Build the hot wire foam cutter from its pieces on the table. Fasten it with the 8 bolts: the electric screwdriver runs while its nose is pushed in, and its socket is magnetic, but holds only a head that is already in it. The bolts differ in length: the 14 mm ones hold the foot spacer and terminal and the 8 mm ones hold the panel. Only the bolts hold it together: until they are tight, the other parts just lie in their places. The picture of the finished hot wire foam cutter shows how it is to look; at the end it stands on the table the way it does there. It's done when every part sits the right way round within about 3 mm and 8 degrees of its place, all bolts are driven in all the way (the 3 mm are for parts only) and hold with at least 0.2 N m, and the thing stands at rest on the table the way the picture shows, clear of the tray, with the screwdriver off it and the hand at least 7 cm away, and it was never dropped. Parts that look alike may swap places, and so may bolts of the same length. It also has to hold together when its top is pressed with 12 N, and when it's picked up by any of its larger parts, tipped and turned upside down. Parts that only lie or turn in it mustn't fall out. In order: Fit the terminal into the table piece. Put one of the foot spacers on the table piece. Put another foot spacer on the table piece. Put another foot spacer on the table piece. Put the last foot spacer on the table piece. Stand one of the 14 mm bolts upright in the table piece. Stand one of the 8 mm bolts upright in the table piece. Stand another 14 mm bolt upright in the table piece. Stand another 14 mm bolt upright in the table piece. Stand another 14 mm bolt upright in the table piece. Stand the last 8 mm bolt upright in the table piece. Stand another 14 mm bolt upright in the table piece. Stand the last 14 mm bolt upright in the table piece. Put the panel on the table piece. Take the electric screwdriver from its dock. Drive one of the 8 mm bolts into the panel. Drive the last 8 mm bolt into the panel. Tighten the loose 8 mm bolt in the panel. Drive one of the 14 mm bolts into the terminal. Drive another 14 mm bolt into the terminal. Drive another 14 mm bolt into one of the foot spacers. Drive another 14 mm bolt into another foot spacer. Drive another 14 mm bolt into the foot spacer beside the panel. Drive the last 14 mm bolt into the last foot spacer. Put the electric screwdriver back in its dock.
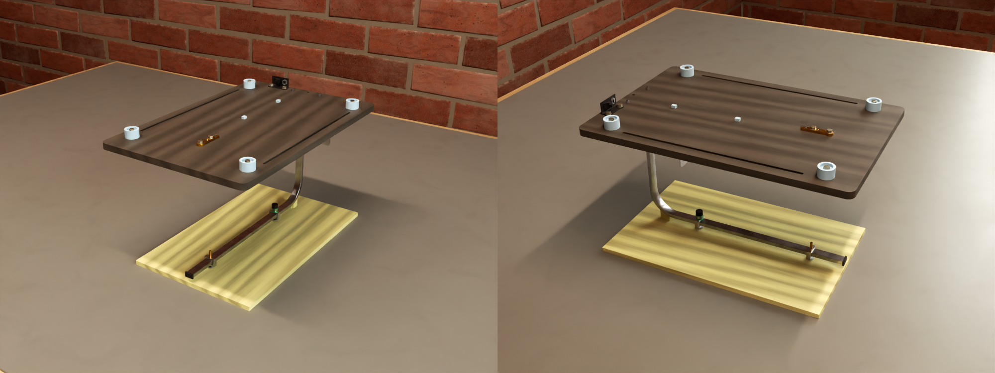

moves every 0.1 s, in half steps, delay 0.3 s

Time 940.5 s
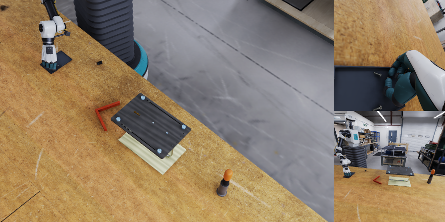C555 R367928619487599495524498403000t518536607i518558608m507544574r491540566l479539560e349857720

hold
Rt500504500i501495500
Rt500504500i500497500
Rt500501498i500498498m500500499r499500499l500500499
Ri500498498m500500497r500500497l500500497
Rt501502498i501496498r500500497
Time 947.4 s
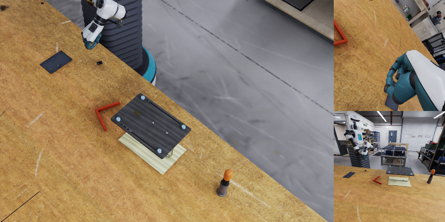C555 R429869603488599506437497423000t517541606i519551607m506544570r490541562l479539556e424856687

B549513500
B550513500
B550513500
B550513500
B552513500
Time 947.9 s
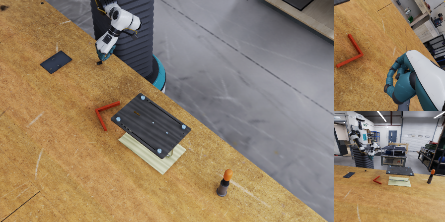C555 R448869584488599506437497423000t517541606i519551607m506544570r490541562l479539556e442856670

B550513500
B549513500
B547512500
B546511500
B543511500
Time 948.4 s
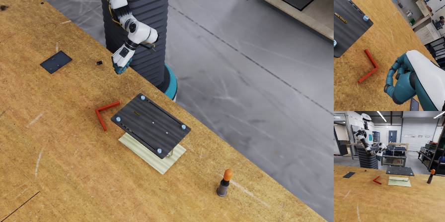C555 R468869564488599507437497423000t517541606i519551607m506544570r490541562l479539556e462856650

B540510500
B537509500
B534509500
B530508500
B527507500
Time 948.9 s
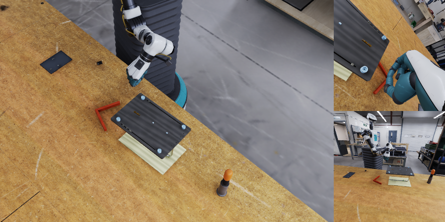C555 R485869547488599506437497423000t517541606i519551607m506544570r490541562l479539556e479856633

B522506500
B517505500
B513503500
B508502500
hold
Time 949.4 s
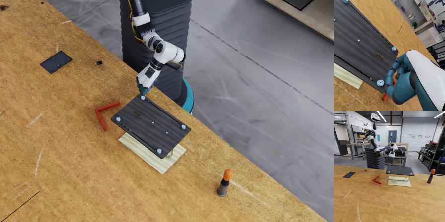C555 R496869537488599507437497423000t517541606i519551607m506544570r490541562l479539556e491856621

hold
hold
hold
hold
hold
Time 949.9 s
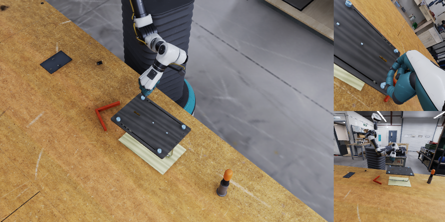C555 R498869535488599506437497423000t517541606i519551607m506544570r490541562l479539556e494856619

hold
hold
hold
hold
hold
hold
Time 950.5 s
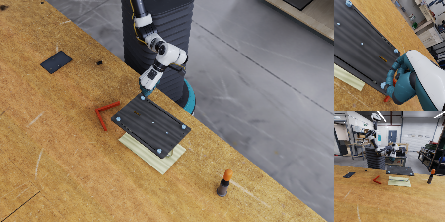C555 R498869535488599506437497423000t517541606i519551607m506544570r490541562l479539556e494856619

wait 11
R504508500
R510534495
R513554491
R513552491
R512538495
R510528499
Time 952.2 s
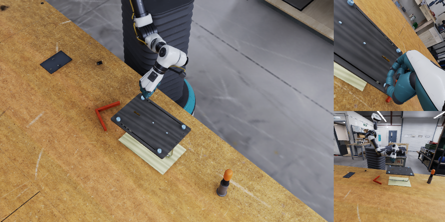C555 R499873534488599507437497423000t517541606i519551607m506544570r490541562l479539556e494856619

R506520501
R504510502
hold
R500496502
hold
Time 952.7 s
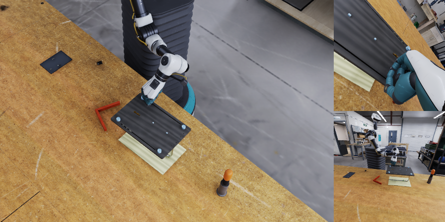C555 R501883533488599507437497423000t517541606i519551607m506544570r490541562l479539556e494857620

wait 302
Rt500501500i500501500m500500501r500500501
Rt500497500i499504500m500500502r500500502l500500502
Rt500495500i499507500m500499503
Rt500494500i499507500m500500503r500500502
Rr500500502l500500502
Rm500501502
R500494502m500500501
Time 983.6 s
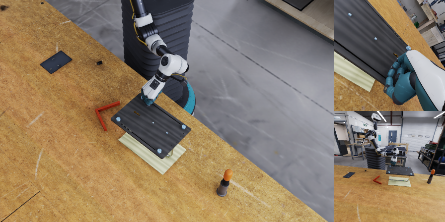C555 R501883532488599506437497423000t517539606i519555607m506543572r490541564l479539558e494857620

R500490502
R500482502
R500474504
R497466506
R493460509
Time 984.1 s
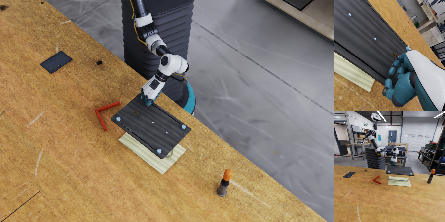C555 R501882532488599506437497423002t517535606i518559607m506544574r490541566l479539560e494857620

R493468509
R497482506
hold
hold
hold
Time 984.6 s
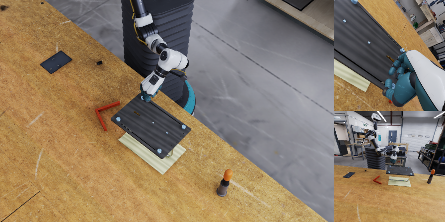C555 R500875533488599506437497423002t517535606i518559607m506543574r490541566l479539560e494856619

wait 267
R500488504t500499500i500501500
R501472506500498500500
R500456516502492500500
R498446536506482499500
R493448551508472499500
R490458557508466501500
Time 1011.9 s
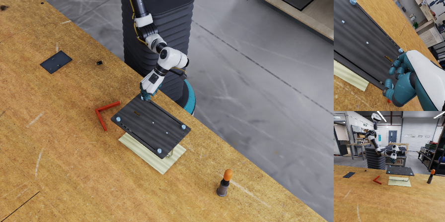C555 R500873534488599506437497422003t517534606i518560607m506543574r490541566l479539560e495856619

R488472556508464501500
R489482551508464501500
R489490547508464501500
R488496541508462501500
R488500539506462499500
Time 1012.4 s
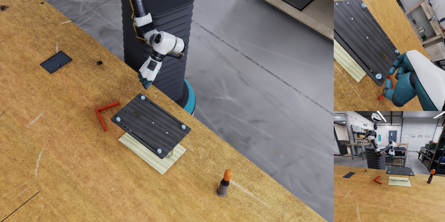C555 R498862545486599509457502410003t517534606i518560608m506543574r490541566l479539560e493859624

R488502537504462500500
R486508536504462500500
R483516532504462500500
R485522530504464500500
R485526526502464498500
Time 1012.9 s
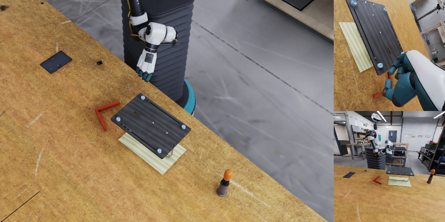C555 R495862555482598509488507401003t517534606i518560608m506543574r490541566l479539560e486863632

R484530522502462498500
R484536520500462498500
R484544518500462496500
R484552516498462496500
R481558512498462496500
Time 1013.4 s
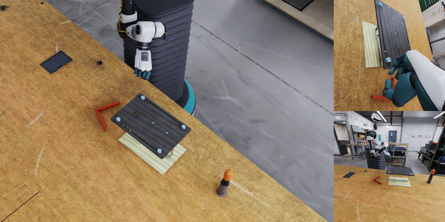C555 R490868561481598505521509403003t517534606i518560608m506543574r490541566l479539560e468867639

R483564508497462494500
R480572504497462492500
R478584500497464492500
R475590495497466492500
R475596489495468490500
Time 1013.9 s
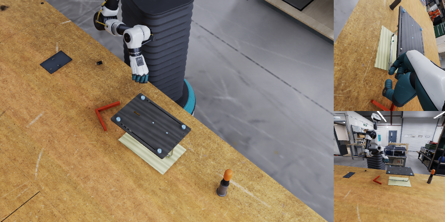C555 R486882565483598497552507415003t517534606i518560608m506543574r490541566l479539560e438861646

R476592484493472493500
R480578484495478494500
R486560483495486494500
R490544485496492496500
R495530490498494498500
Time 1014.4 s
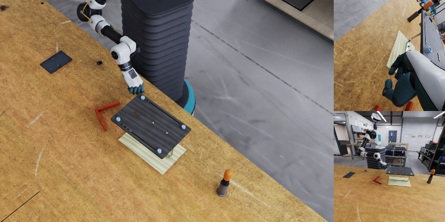C555 R479905563491599490575500434003t517534606i518560608m506543574r490541566l479539560e422851649

R499514494
hold
hold
hold
hold
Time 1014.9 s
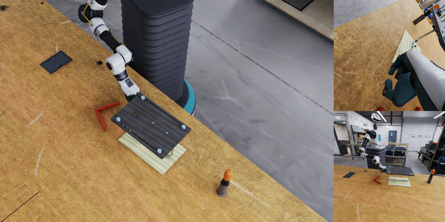C555 R477916560494599487580497440003t517534606i518560608m506543574r490541566l479539560e423852648

hold
B497499500
B491498500
B485496500
B479494500
B473492499
B467491499
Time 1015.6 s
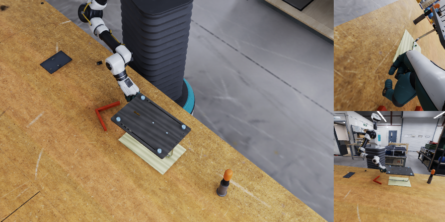C555 R476916561494599488580497440003t517534606i518560608m506543574r490541566l479539560e422853649

B461490499
B457488499
B453487499
B449486500
B446485500
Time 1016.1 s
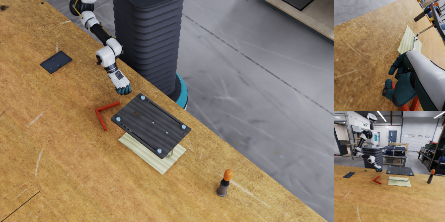C555 R462916573494599488580497440003t517534606i518560608m506543574r490541566l479539560e410852660

B444485499
B443485498
B441484499
B440483499
B441484499
